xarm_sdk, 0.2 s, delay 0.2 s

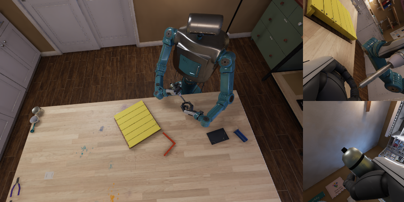R 385 72 269, -87 31 38, 47 75 46, 0, tips 35 64 103, 20 37 69, 5 36 68. L 415 151 112, -70 -72 3, -63 64 44, 0, tips 18 -40 106, 19 -52 108, 6 -45 62. Base. Camera 955 301 1157, -32 -32 -89, -62 78 -6
right.set_servo_cartesian([385.5, 71.6, 269.4, 50.6, -53.3, -76.0])
right.set_gripper_position(0)
right.move_thumb(35.3, 63.6, 102.7)
right.move_index(20.2, 37.1, 68.6)
right.move_middle(4.9, 36.5, 67.8)
left.set_servo_cartesian([415.3, 150.6, 111.9, 85.8, -63.6, -40.4])
left.set_gripper_position(0)
left.move_thumb(18.1, -40.3, 106.2)
left.move_index(19.4, -52.3, 107.8)
left.move_middle(6.3, -45.1, 62.4)
base.move(0.0, 0.0, 0.0)

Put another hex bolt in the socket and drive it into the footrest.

right.set_servo_cartesian([385.0, 71.7, 269.9, 51.1, -53.3, -76.4])
right.move_thumb(34.7, 64.7, 102.0)
right.move_index(21.7, 45.3, 56.9)
right.move_middle(4.8, 46.6, 57.0)
left.set_servo_cartesian([416.5, 155.2, 112.6, 111.4, -54.9, -61.9])
left.set_gripper_position(4)
left.move_thumb(18.5, -46.3, 102.4)
left.move_index(20.0, -48.5, 105.9)
left.move_middle(6.3, -45.2, 62.7)
